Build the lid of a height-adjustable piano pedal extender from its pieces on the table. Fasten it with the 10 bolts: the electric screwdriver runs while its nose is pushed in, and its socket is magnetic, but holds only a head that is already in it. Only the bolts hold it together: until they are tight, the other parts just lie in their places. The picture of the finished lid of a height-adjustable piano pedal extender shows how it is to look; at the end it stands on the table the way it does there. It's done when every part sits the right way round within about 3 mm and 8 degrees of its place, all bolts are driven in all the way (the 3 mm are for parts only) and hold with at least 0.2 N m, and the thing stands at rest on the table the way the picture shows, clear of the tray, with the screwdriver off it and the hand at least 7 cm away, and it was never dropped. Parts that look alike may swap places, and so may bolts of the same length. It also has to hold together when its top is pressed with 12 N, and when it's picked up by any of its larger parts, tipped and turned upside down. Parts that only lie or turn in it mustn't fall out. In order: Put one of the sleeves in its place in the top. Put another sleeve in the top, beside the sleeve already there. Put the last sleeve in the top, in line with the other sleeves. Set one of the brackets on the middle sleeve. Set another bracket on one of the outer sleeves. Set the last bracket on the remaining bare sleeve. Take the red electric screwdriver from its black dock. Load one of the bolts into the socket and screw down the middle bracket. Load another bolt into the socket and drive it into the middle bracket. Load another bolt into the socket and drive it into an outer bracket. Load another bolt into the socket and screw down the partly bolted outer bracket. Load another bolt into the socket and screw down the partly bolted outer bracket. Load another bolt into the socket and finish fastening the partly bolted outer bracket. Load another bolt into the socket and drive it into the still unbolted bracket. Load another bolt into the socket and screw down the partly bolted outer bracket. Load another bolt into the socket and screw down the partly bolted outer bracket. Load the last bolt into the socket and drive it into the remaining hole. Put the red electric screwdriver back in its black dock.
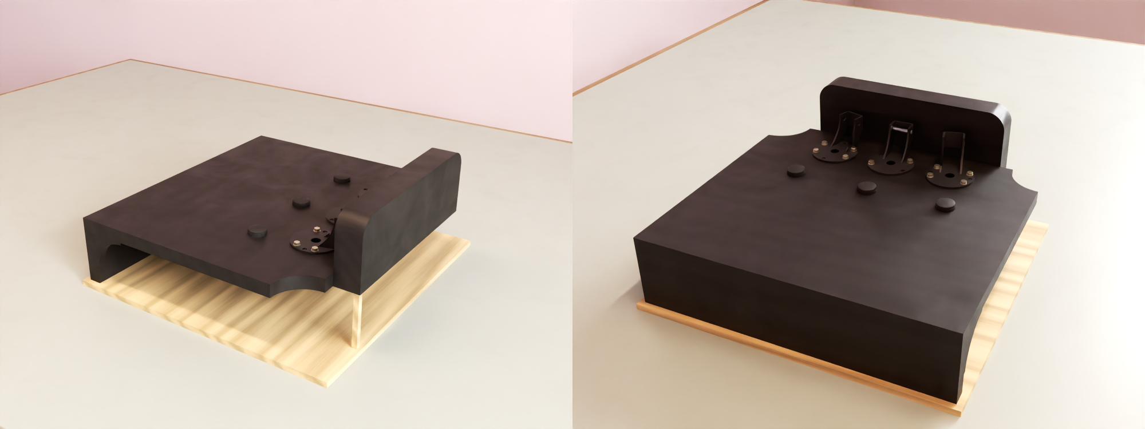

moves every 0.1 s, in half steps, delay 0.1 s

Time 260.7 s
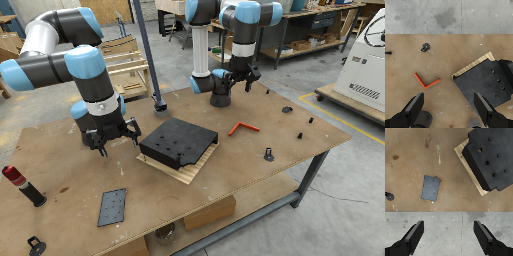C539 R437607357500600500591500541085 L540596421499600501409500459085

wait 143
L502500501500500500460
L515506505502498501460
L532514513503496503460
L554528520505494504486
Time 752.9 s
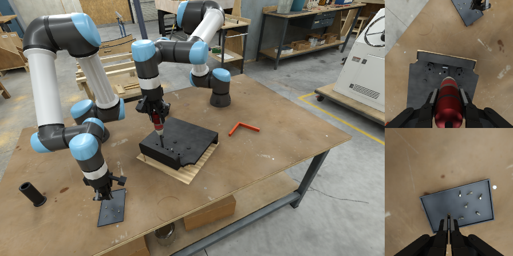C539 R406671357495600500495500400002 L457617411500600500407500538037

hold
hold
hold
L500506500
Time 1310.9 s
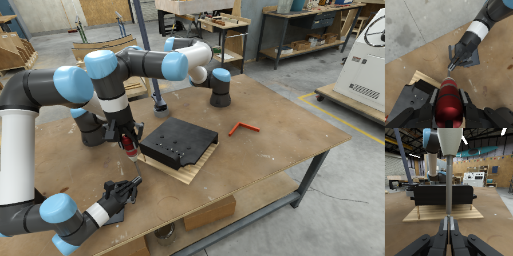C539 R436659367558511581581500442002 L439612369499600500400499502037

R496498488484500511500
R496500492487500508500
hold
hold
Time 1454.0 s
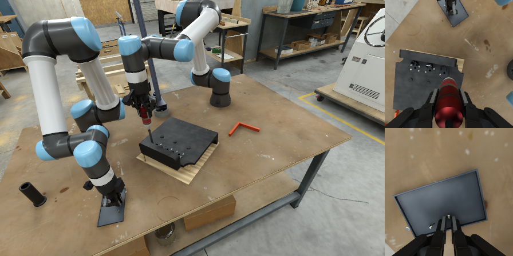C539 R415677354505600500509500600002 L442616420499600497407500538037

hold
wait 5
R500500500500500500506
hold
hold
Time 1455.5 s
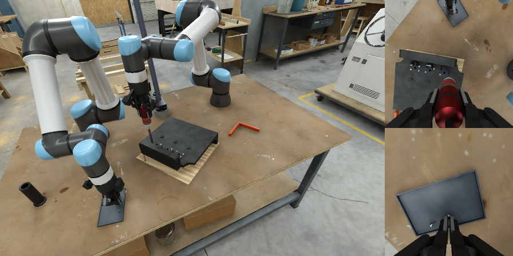C539 R415674354505600499509500600002 L442616420499600497407500538037

R498484499
hold
R500498500
hold
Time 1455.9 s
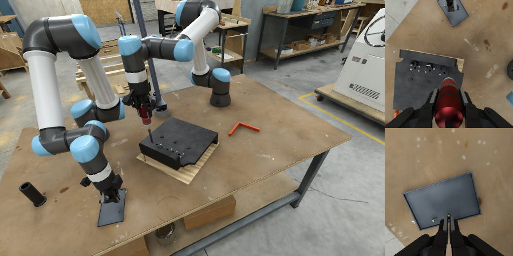C539 R415671354505600500509500600002 L442616420499600497407500538037

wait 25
R500498500 L500496500
R500488500502502501500 L500482500
R502476501506506502500 L501466498
R504478501513514506500 L515454492500504500500
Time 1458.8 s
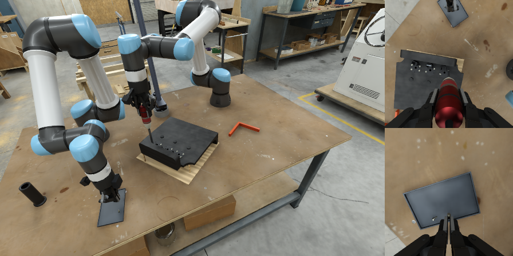C539 R415668354505600501511498599002 L442612420499600497407500538037

R505490504520520509500 L537452483500508500500
R505498504524524510500 L561452469500512500500
R508498502524526510500 L578458456500514500500
R508496502523528512500 L586460444500518500500
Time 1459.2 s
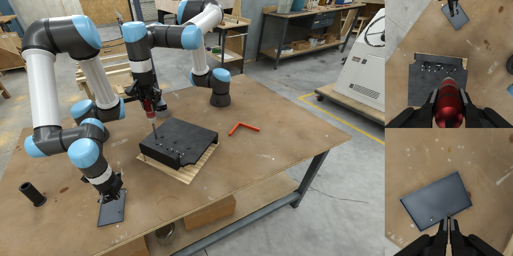C539 R417667355499599516529484595002 L454602413498600497411500545037

R508496502523528512500 L584464437501522498500
R508498502526528511500 L573466425501528498500
R508498501526526511500 L557472416500532500500
R508496501524526510500 L521492410500534500500
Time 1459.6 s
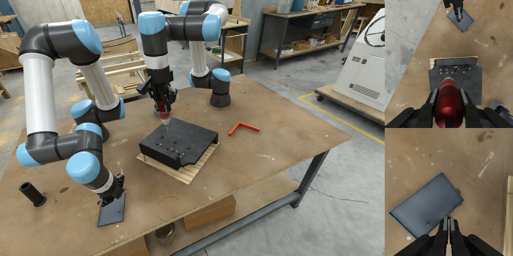C539 R418666355496594534549472583002 L470595398497600498422499563037

R509496503524528510500 L486512409500536500500
R507496504526528511500 L451530419501532498500
R508498502526526511500 L427538428500528500500
R508498502526526511500 L412542440498524499500
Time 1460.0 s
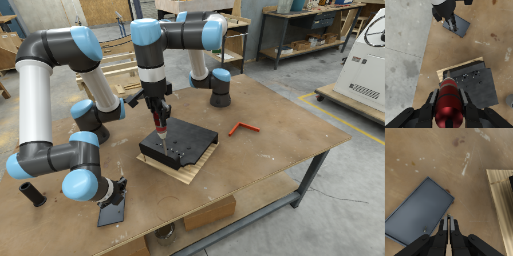C539 R420665356497586551567464565002 L461600380497600499439499580037

R508496502526528511500 L411542452499520502500
R508496502524528510500 L417536464499518502500
R508498502524528510500 L428534470499514502500
R508496502524526510500 L448524479497510501500
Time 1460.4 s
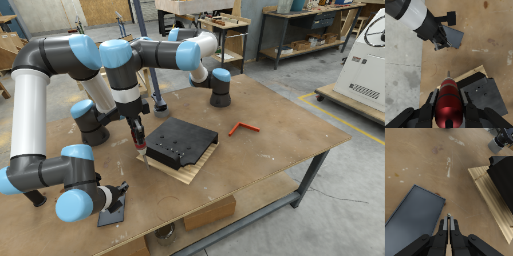C539 R422665357503575566581460542002 L444609371497600500451499587037

R510494501526526511500 L466518487500506500500
R510494501526528511500 L483508494
R508498501524528510500 L494502498
R508496501524528510500
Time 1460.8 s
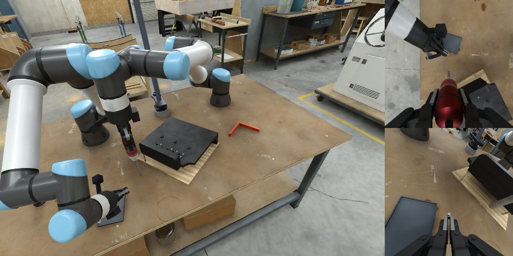C539 R424663357512563577591462518002 L439612369497600500453499588037

R508496501524528510500
R508494501524528510500
R509494503524526510500 L500498500
R509496503524526510500
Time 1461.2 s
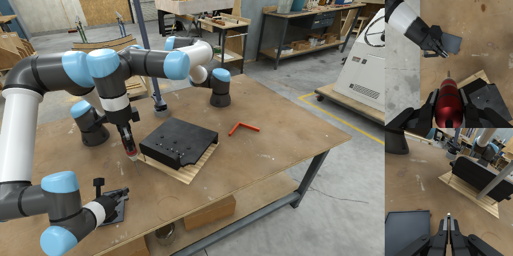C539 R426662358523550583595469492002 L439612369497600500453499588037

R508498501526528511500
R508496501524528510500
R510496501524528510500
R511496499524528510500
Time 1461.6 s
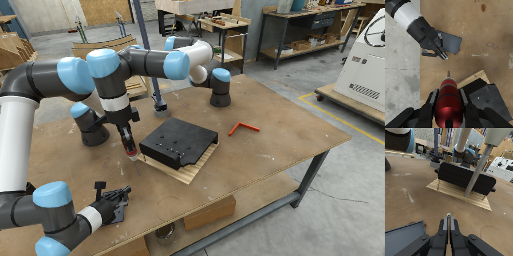C539 R428661358537537585593480468002 L439612369497600500453499588037

R509496499524528510500
R509496499524528510500
R510496501522526509500
R516494516518520508500
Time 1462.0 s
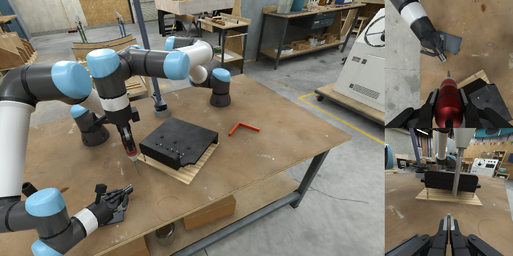C539 R430661358552526581585495448002 L439612369497600500453499588037

R526492530513516504500
R527494532508508502500
R522496528
R511498516
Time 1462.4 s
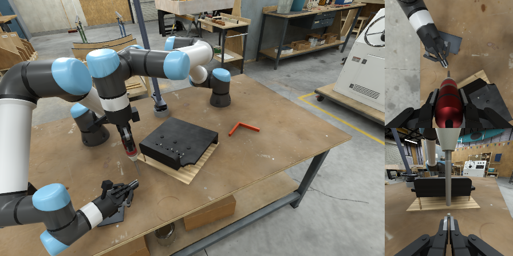C539 R435659364557522579581501442002 L439612369497600500453499588037

R504498506
hold
R500500500
hold
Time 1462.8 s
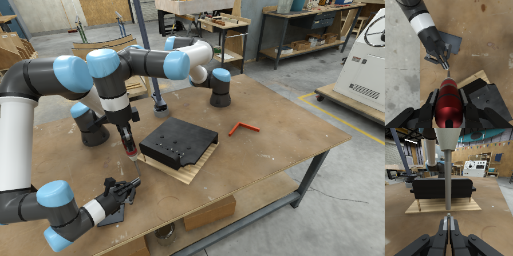C539 R436659365557522579581501442002 L439612369497600500453499588037

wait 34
R500500500500500500508
R499500502503502497500
R501502504508502494500
R503504505514500490500
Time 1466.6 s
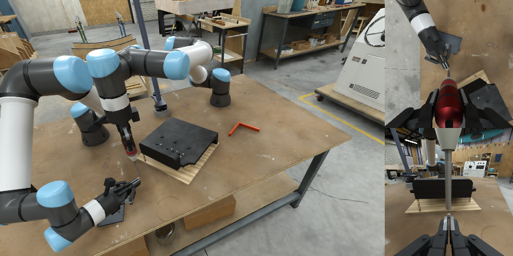C539 R436659365558520579581500441003 L439612369497600500453499588037

R504502506517498487500
R504502506517500487500
R504502506516500489500
R503502505513500492500
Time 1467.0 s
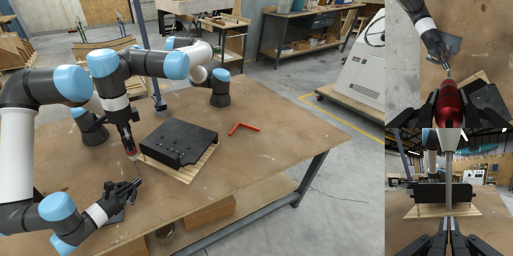C539 R437660366559506581581500441003 L439612369497600500453499588037

R503500505508500494500
hold
R500498500
R500496500
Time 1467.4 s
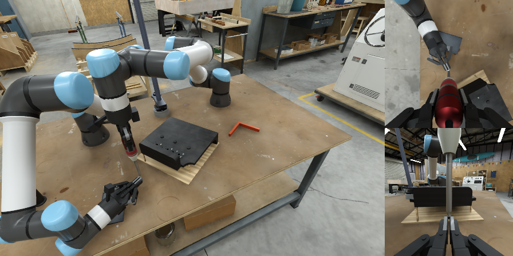C539 R437660367559500581581500441003 L439612369497600500453499588037

R500494500
R500494500
hold
R500496500
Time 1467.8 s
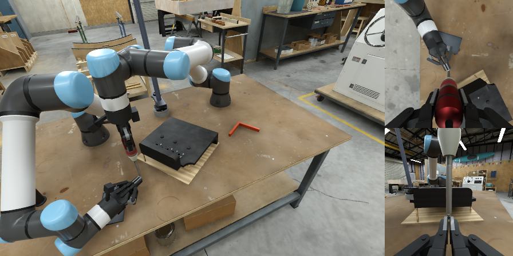C539 R437659367559500581581500441003 L439611369497600500453499588037

R500494500
R500496500
R500498500
hold
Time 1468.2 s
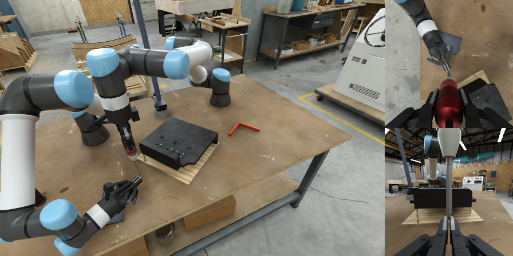C539 R437658367559500581581500441003 L439611369497600500453499588037

hold
hold
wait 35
R500498500502500501497
R506498502
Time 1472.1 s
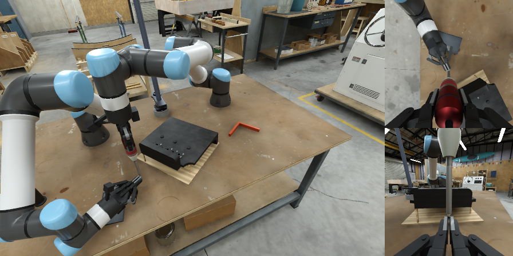C539 R437658367559500581581500441003 L439611369497600500453499588037

R509498503
R503498505
R491498503
hold
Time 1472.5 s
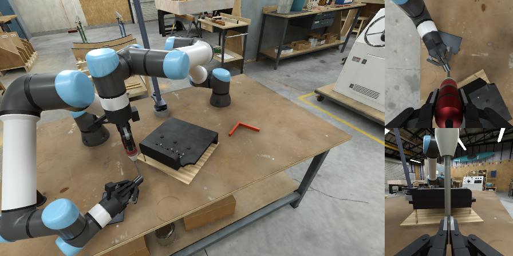C539 R438658368559500581581501441002 L439611369497600500453498588037

R497498501
R504498501 L502500501498492499500
R508498501 L502502501500482500500
R506496502 L500502500500466500500
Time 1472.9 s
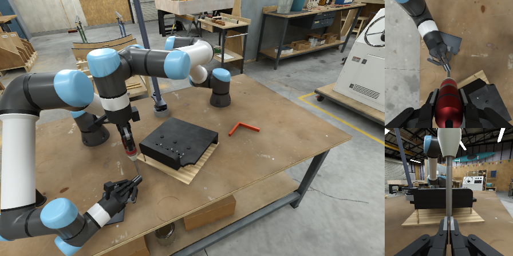C539 R437658368559500581581501441002 L439611369497600500449499586037

L497502501501448503500
R494496500 L497500501501438503500
R487496500 L497502501503436503500
L498502499503436503500
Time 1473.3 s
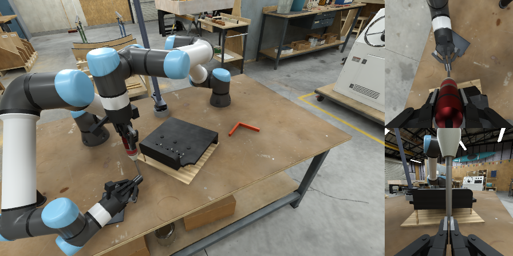C539 R437658368559500581581501441002 L439611369497600499421498561037

R497496503 L500502500504434501500
R499498504501500498500 L500504500504434499500
R497498501 L500502500502436501500
L502502501502436501500
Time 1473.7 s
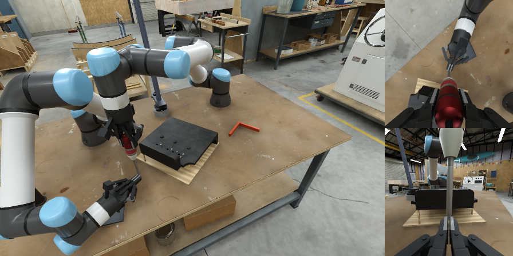C539 R436658369559500581581500441002 L439612369497600500401497516037

R496496499 L502500501502442501500
R498498499
R500498500 L500502500500502500500
R502500501 L500502500500520500500
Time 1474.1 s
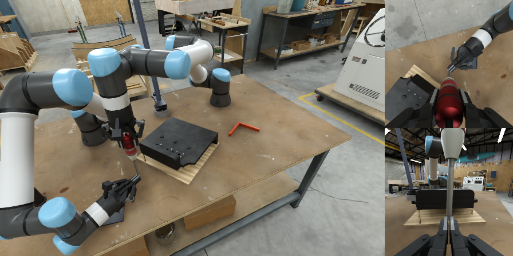C539 R436657368559500581581500441002 L439611369496600499401496484037

R502500501 L498502499498524499500
L498502499498520499500
R502498501 L498500499500516500500
hold
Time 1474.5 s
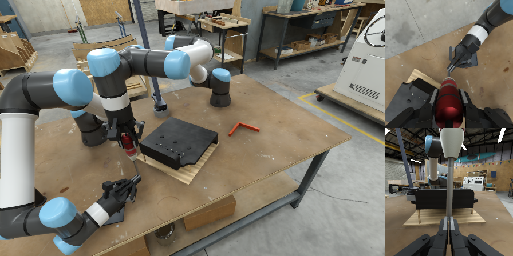C539 R436658368559500581581500441002 L439611369497600499400497500037

hold
hold
hold
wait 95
R500500500500500500503
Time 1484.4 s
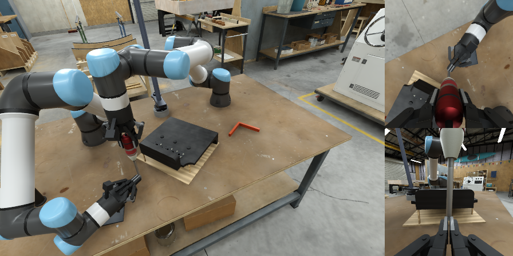C539 R436658368559500581581500441002 L439611369497600500400497502037

hold
R496502492
R485506480
R475508468501504504500
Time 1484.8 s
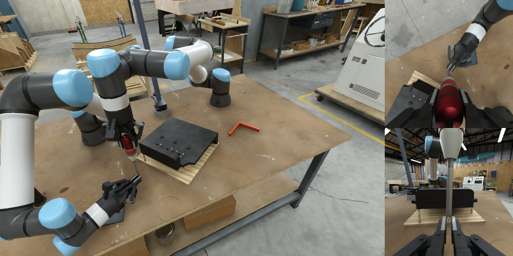C539 R435658367559500581581500441008 L439612369496600499400496502037

R473508462501508511500
R477506467501512517500 L501488503
R485506480500518525500 L503474509500502500500
R492506491501522530500 L505454529498506499500
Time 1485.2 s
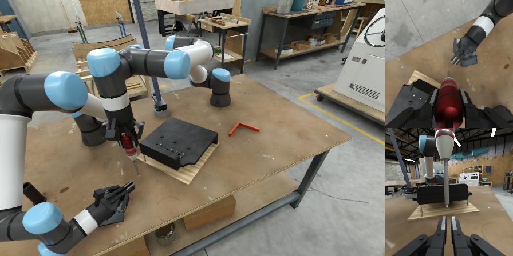C539 R430660360565507576575511435008 L439610370496600500400496502037

R494506492500524532500 L508438553498510499500
R494506492498524531500 L508430572499514497500
R492504491498524531500 L509434581499516497500
R494506494500524532500 L511446588499516497500
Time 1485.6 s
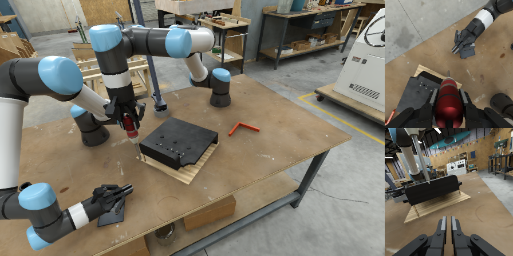C539 R428662358574522563558527423008 L441597384497600499401497512037

R494506494500524532500 L517460594500518500500
R494506492498524531500 L516484598501520498500
R494506492498522531500 L508504604499520497500
R494508494500522532500 L504524602499518497500
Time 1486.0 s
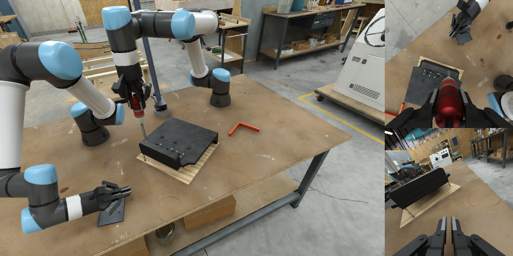C539 R427663357577539551537538415008 L444593405498600498403498526037

R494508494500524532500 L506538597501518498500
R492506493498524531500 L508546578501514498500
R492506493498524533500 L505546556501510498500
R494506494499524534500 L504544533500506500500
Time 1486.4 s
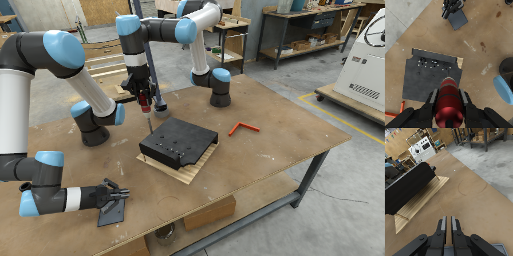C539 R425665355573556538512544411008 L445603423499600497407500536037

R494508494500522532500 L503544511
R492508493500522532500 L499540502
R492508493500524532500 L498534499
R492508493500524532500 L498522499
